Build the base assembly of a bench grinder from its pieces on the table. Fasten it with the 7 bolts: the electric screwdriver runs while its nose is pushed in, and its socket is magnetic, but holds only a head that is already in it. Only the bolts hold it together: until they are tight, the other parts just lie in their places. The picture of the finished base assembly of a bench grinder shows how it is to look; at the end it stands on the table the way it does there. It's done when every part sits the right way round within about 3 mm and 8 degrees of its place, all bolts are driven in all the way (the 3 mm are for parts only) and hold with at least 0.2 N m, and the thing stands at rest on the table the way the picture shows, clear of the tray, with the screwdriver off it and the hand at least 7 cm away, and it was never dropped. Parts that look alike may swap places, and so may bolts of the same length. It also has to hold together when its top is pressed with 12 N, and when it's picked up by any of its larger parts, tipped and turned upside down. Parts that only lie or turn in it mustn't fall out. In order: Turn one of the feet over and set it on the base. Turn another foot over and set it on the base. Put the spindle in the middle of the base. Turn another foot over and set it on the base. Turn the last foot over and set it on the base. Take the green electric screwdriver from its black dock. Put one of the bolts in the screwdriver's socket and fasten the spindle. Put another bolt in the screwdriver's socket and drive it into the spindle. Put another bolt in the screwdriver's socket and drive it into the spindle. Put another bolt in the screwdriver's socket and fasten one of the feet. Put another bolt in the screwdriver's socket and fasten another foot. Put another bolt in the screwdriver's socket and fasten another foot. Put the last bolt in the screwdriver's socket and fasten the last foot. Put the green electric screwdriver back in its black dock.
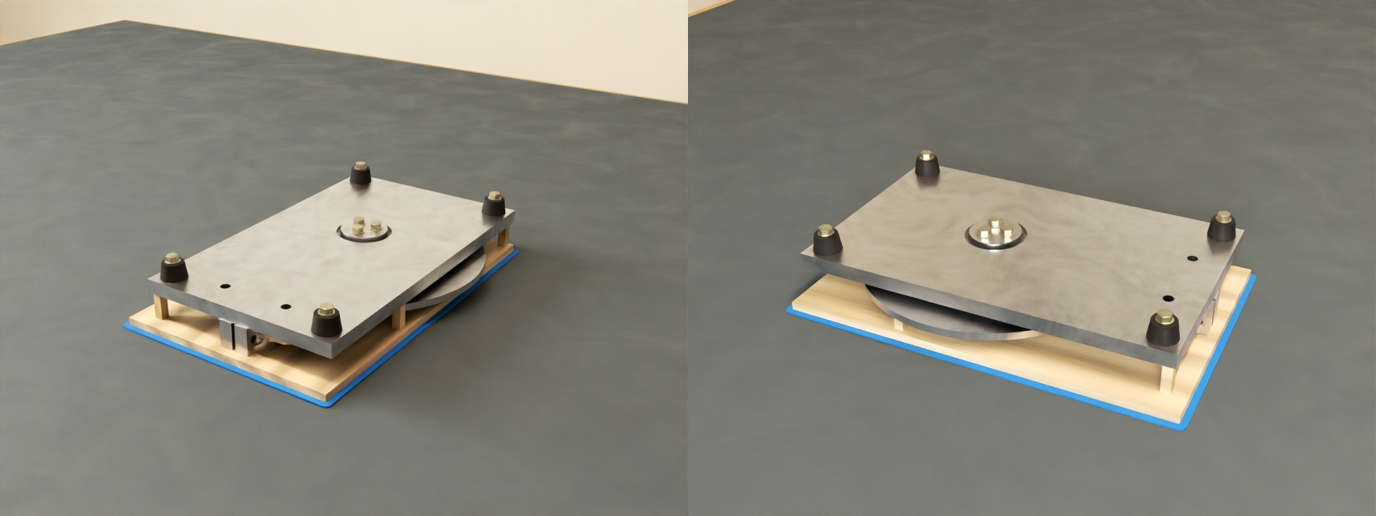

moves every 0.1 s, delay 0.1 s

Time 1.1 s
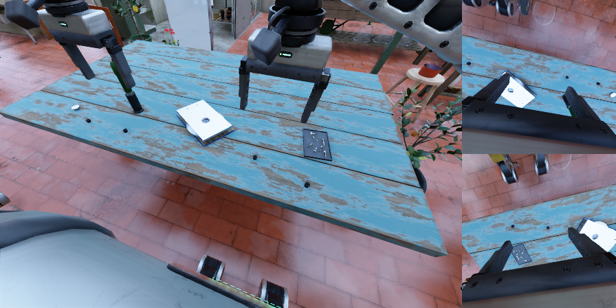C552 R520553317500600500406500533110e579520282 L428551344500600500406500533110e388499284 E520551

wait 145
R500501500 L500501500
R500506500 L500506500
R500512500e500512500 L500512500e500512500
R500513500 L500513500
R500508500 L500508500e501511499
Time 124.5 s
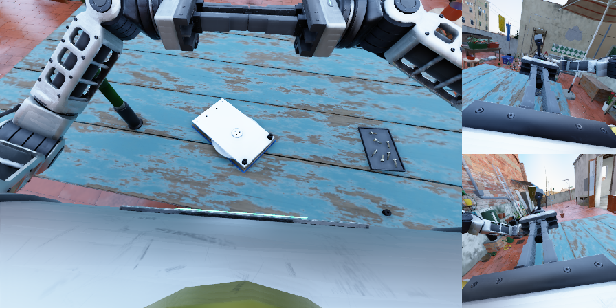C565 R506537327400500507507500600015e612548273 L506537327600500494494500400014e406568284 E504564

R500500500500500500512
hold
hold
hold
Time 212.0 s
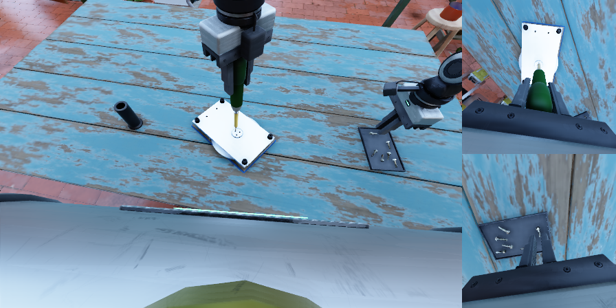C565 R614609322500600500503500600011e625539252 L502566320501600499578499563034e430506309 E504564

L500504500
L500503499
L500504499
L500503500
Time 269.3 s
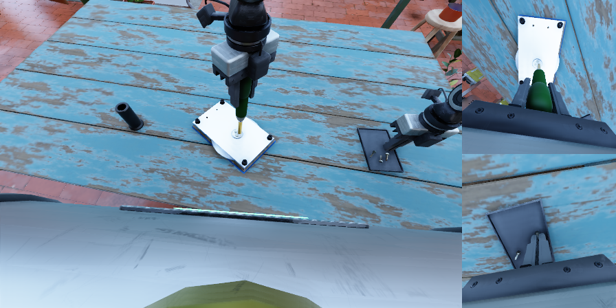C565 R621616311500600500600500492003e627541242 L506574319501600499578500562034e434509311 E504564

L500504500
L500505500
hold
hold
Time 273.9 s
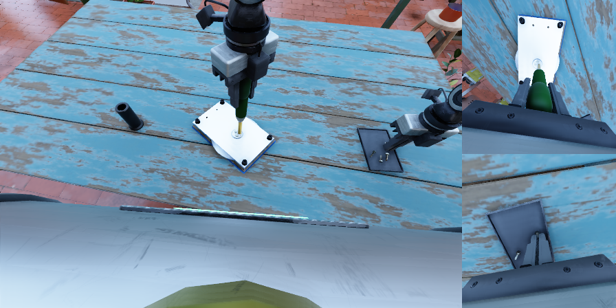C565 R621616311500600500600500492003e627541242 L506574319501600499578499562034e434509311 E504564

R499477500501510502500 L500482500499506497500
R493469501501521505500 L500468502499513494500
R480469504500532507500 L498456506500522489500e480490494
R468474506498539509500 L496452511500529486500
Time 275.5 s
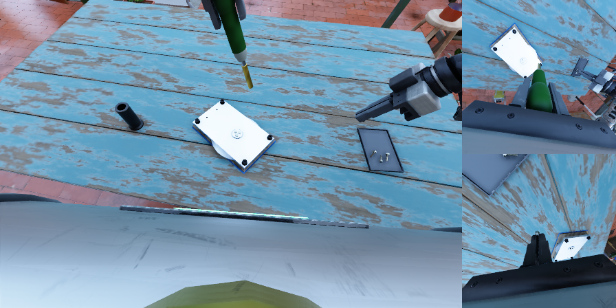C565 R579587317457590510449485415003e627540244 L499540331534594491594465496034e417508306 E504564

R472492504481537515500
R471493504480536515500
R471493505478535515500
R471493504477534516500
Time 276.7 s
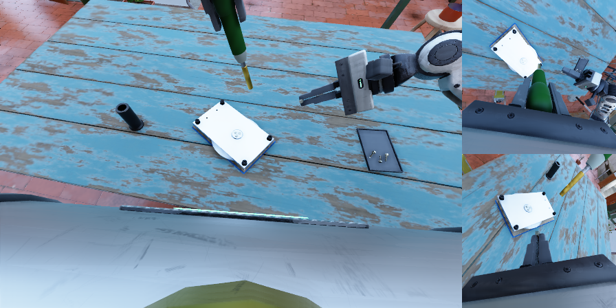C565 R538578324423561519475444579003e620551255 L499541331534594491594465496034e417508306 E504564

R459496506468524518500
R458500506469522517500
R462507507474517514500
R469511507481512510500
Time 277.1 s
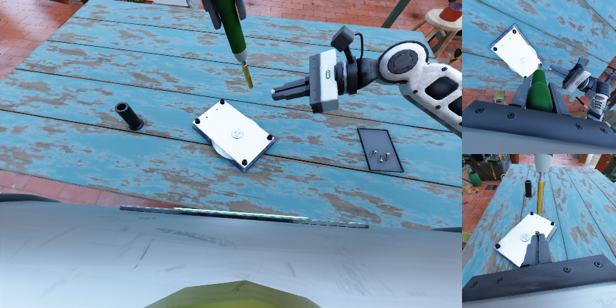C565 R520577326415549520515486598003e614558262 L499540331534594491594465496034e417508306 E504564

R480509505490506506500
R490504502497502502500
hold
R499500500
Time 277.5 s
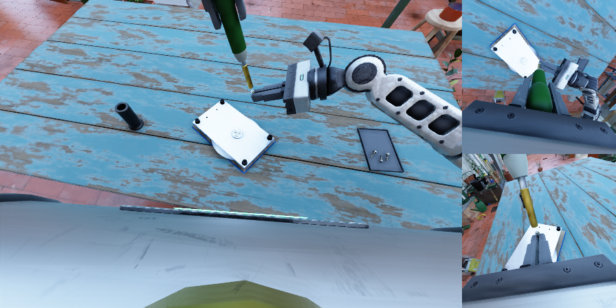C565 R513580328414546521524500597003e610561265 L499540331534594491594465496034e417508306 E504564

L500499500
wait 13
L500500500
L501502500
L501505499
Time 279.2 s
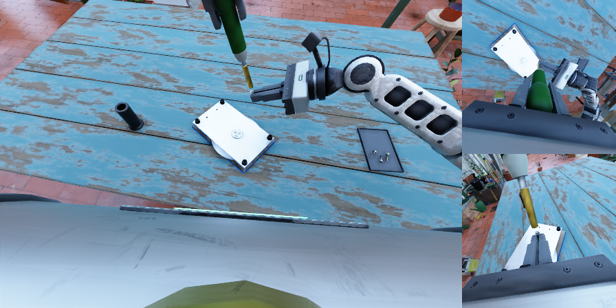C565 R512580328414546521524500597003e610561265 L499540331534594491594465496034e417508306 E504564

R500499500 L502506499
L502505500
L502504500
L501503500497491501500
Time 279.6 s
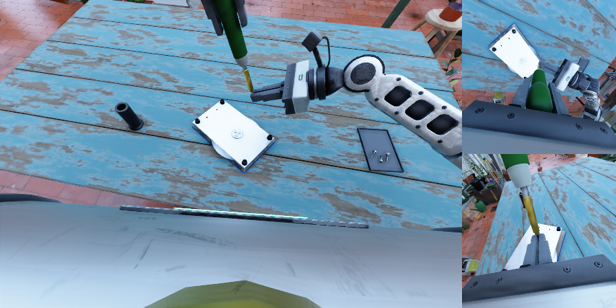C565 R513580328414546521524500597003e610561265 L500543331534594491594465496034e418509306 E504564

L501502500493479502500
L500501500490472502500e498494498
L500501500489469502500
L500501499489468503500
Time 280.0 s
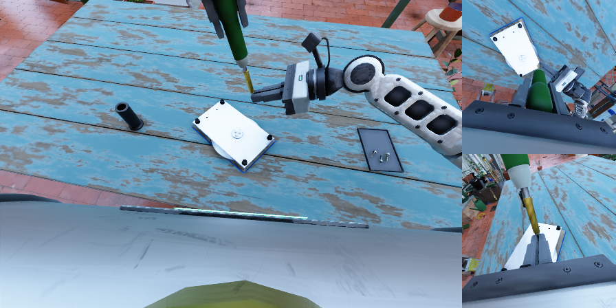C565 R513581328414547521524500597003e610561265 L500544331535593491591469529034e417507306 E504564

L501501499489468503500
L501501499489468503500e500493498
L501501500489468503500
L501501500488468503500
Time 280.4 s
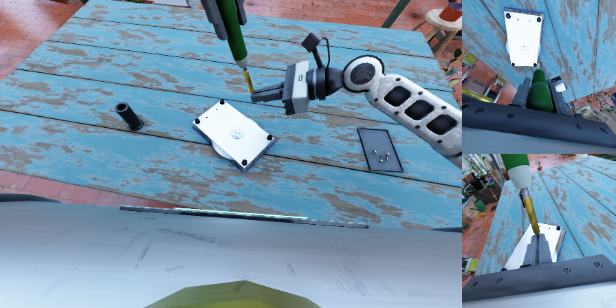C565 R512580328414546521524500597003e610561265 L500544331535593492566482573034e417505305 E504564

L500500500489468503500e499492498
L500500500491473502500
L500500500494481501500
L500500500498495501500
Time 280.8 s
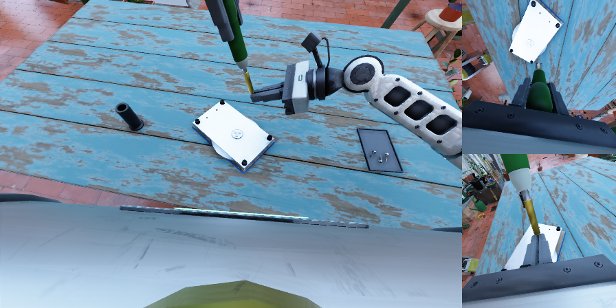C565 R513581328414546521524500597003e610561265 L500544331535593492533495594034e416503305 E504564

L500500500503507500500
L500500500503509499500
hold
hold
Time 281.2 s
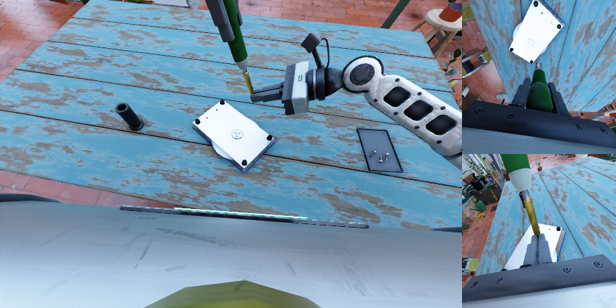C565 R512581328414546521524500597002e610561265 L500544331535593492535495594034e417504305 E504564

hold
hold
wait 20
R500500500500500500514
R500500500500500500510
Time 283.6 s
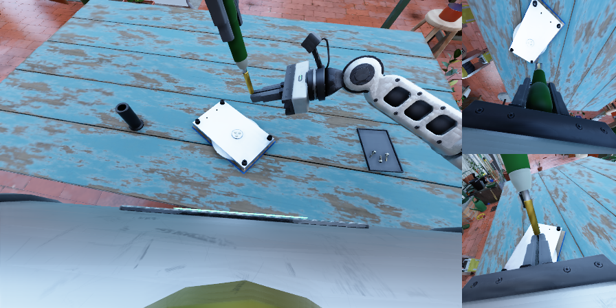C565 R512581328414546521524500597017e610561265 L500544331535593492535495593034e417504305 E504564

hold
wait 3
R502500499
R504498498
R512494496503498498500 L501499499501500500500
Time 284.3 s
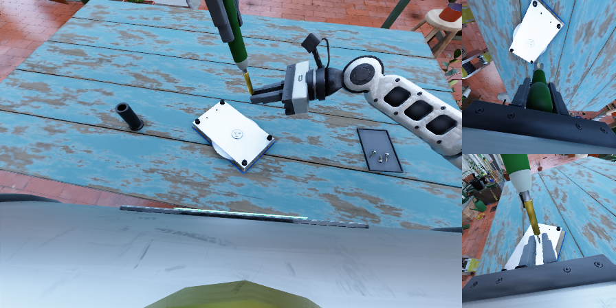C565 R513581328414546521524500597013e610561265 L500545331535593492535495593034e417504305 E504564

R524488493510493495500 L504499497501501501500
R536488491519487490500 L511500493502503502500
R543494490526481486500 L522502487503507504500e521491504
R543501490531475484500 L531505481505513507500
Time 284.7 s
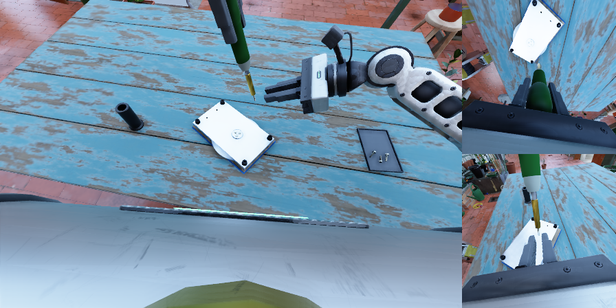C565 R523577325416550520513484598013e616556260 L502545329533594493537494593034e419503305 E504564

R541504492532472483500 L537509478507518511500
R538505493531471484500 L538515477508521512500
R536505492530470485500 L537523476507522513500e556496503
R535506492529469485503 L531528480506519512500
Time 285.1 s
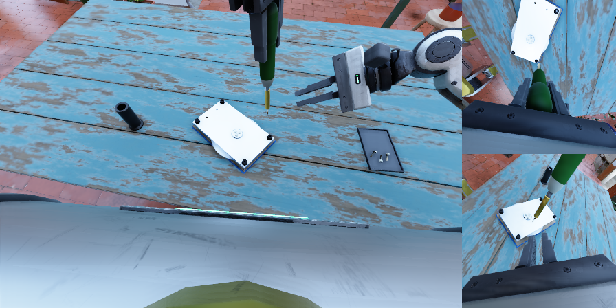C565 R540577322423562514469444576013e621550253 L517549321517598495560493580034e438499308 E504564

R534506492528467486500 L521530487504515509500
R532507493527465487496 L511527494502510505500
R530508494526464487500 L504518498
R531509494525464488500e503492496 L500508499
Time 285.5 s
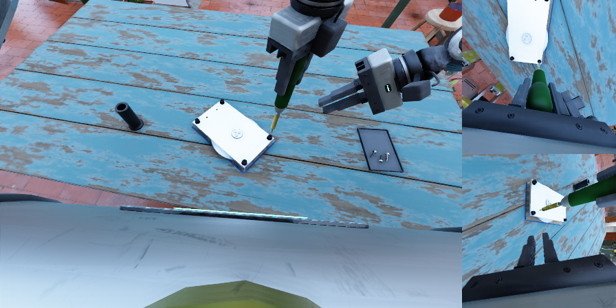C565 R557580318433574506427433515012e624546249 L528563314502600500578499563034e455503309 E504564

R531510493524463489500 L499502499500500500500
R531511493523462490500
R530511493521460491500
R530511493520459492500
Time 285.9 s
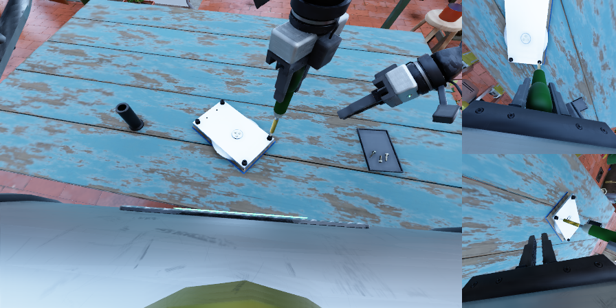C565 R569585316442582500426448458012e625544248 L528565314502600500578499562034e455503309 E504564

R530511493519459493500
R531512493517459493500
R533513493515458494500
R534515493514457495500
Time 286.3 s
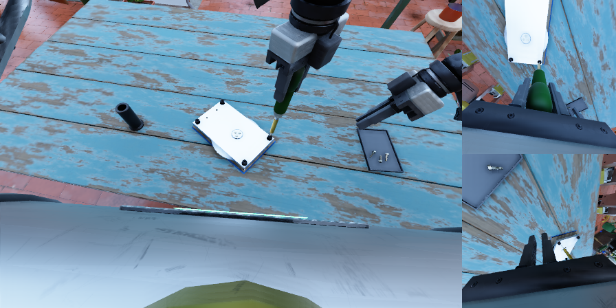C565 R582590313454589492463473411012e625543247 L527565314502600500578499562034e455503309 E504564

R535517493513456496500
R537518493511455498500
R539520492510455499500
R533524491508459499500
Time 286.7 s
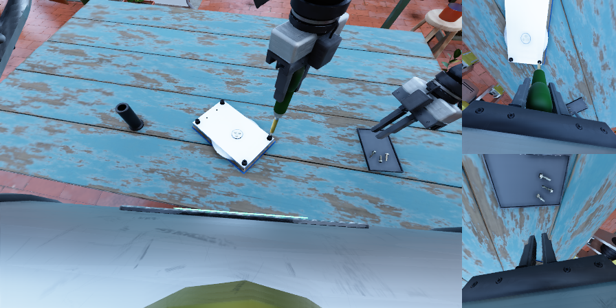C565 R600598309468593483534494406012e625544247 L527565314502600500578499563034e455503309 E504564

R520529490506466499500 L500499500
R508528492504475500500
R501519495502488500500
R499509497
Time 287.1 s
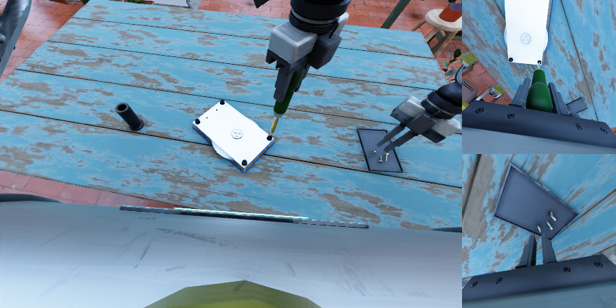C565 R608609305478595478571501430012e625546246 L527565314502600500578499563034e455503309 E504564

R499503499500500499500
hold
hold
hold
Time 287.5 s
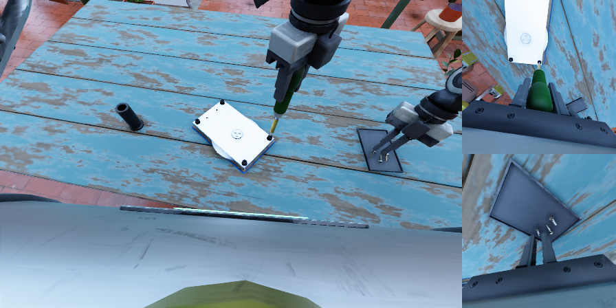C565 R607611305479595478572500430012e625547246 L527565314502600500578499563034e455503309 E504564

hold
hold
hold
hold
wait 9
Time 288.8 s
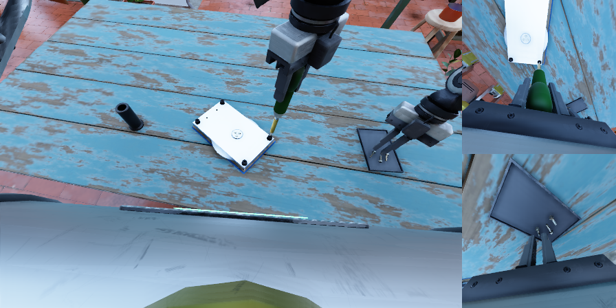C565 R608611305478595478572500430012e624546246 L527565314502600500578499563034e455503309 E504564

hold
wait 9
L500500500
L501502500
L501503501
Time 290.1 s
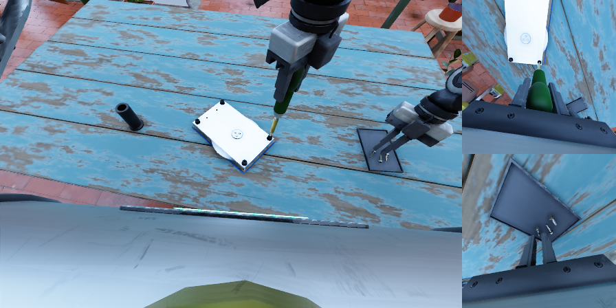C565 R607611305478595478572500430012e624546246 L528565314502600500578499563034e455503309 E504564

L501503501
L500503500
L500503500
L500504499
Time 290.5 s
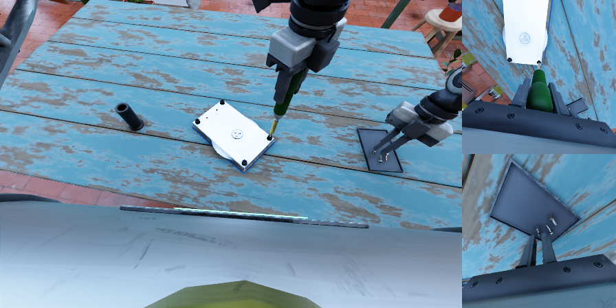C565 R607611305478595478572500430012e624547246 L528566315502600500578499563034e455504310 E504564

L500504499
L499504499
L499504500
L499503500
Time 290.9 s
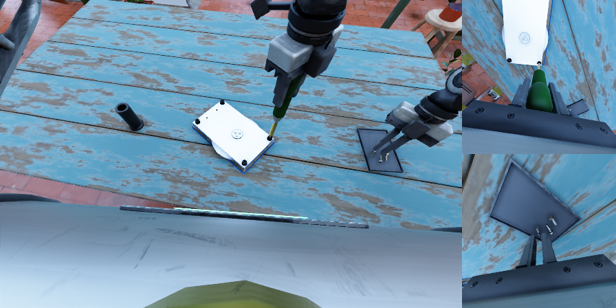C565 R607611305478595478572500430012e624546246 L528569314502600500578499562034e455505310 E504564

L500502500
L500502500
L500502500e502498499
Re501497501 L500503500
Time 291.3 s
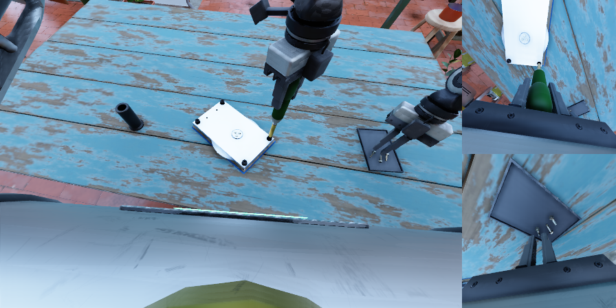C565 R608611305478595478572500430012e625547246 L528570314502600500578499563034e455506310 E504564

R500500500 L500504500
L500499500
L500498500
hold
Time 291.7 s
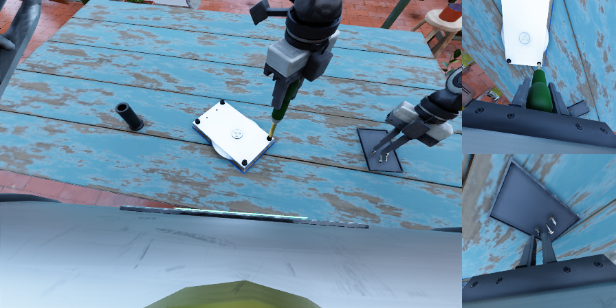C565 R607611305479595478572500430012e625546246 L528570314502600500578499563034e455505310 E504564

hold
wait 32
R500501500 L499500500
R500502500 L499501500
R499503499 L500503500
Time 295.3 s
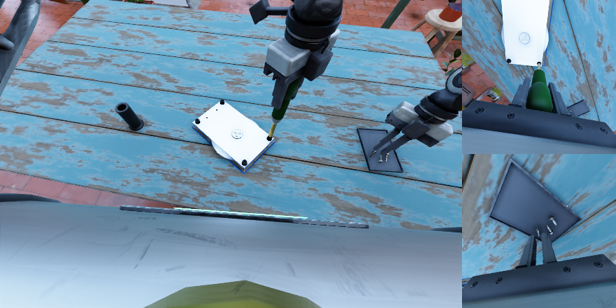C565 R607611305478595478572500430012e625546246 L527570314502600500578499563034e455505310 E504564

R499504498 L500505500
R499505498 L500505500
R499505498
R498504499 L500504500
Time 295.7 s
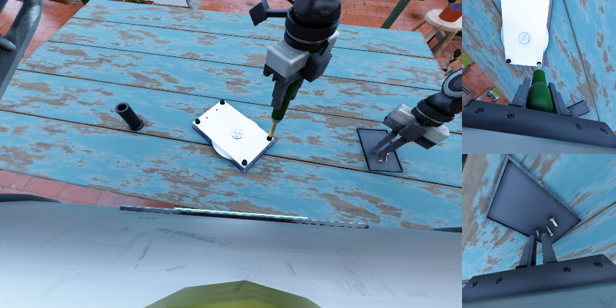C565 R607613304479595478572500430012e625546246 L527571314502600500578499563034e455506310 E504564

R498504499
R499504499 L500504500500500500500
R499504499 L500504500
R499504499 L500504500
